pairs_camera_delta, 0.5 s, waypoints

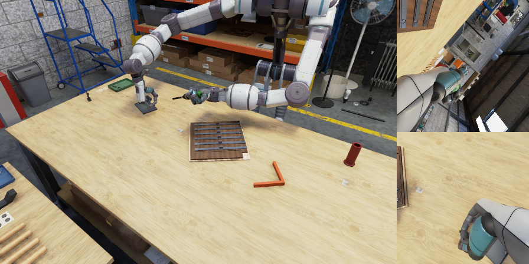R -257 -181 1539, 62 31 72, -40 92 -6, 0, tips 24 49 133, 28 65 135, 9 55 84. L -35 -231 1218, -44 -52 -73, 34 -85 41, 0, tips 85 -117 98, 31 -60 103, 7 -52 92. Base. Camera 844, -3 -80 -60

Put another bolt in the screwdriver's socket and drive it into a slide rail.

R: position x=+8 y=+0 z=-7 rotation rx=-1.9 ry=-0.1 rz=+1.7 grip=+1 thumb thumb_x=+1 thumb_y=+1 thumb_z=-2 index index_x=+1 index_y=-2 index_z=-1 middle middle_x=+0 middle_y=+0 middle_z=+0 | L: position x=+0 y=-1 z=-1 rotation rx=+0.0 ry=+0.2 rz=-0.2 thumb thumb_x=-2 thumb_y=-1 thumb_z=+0 index index_x=+0 index_y=+0 index_z=-4 middle middle_x=+0 middle_y=-2 middle_z=-3 | base forward=+1 left=+0 turn_left=+0.0
